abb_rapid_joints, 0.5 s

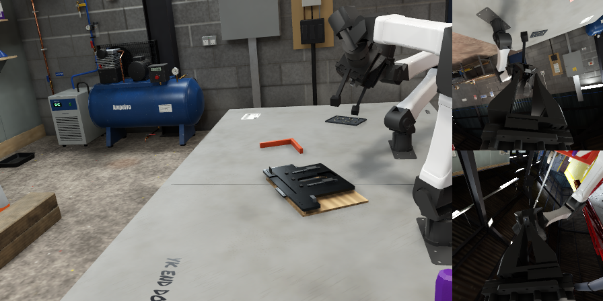R joints 39 -57 157 -28 56 -17, 222 -61 292, 26 93 25, -83 35 -44, 10. L joints 49 -11 94 46 49 -57, 233 -33 296, -12 -88 -47, 83 -35 43, 29. Camera 276 1222 540, 25 -91 -32, -97 -23 -10
T_ROB_R: MoveAbsJ [38.8,-56.6,156.9,-27.7,56.0,-17.0], vmax, fine, tool0;
T_ROB_R: g_MoveTo 9.5;
T_ROB_L: MoveAbsJ [49.5,-11.5,94.0,46.0,48.6,-57.2], vmax, fine, tool0;
T_ROB_L: g_MoveTo 28.7;

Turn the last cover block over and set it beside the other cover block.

T_ROB_R: MoveAbsJ [38.8,-56.6,156.9,-27.8,56.1,-17.0], vmax, fine, tool0;
T_ROB_R: g_MoveTo 5.6;
T_ROB_L: g_MoveTo 6.1;
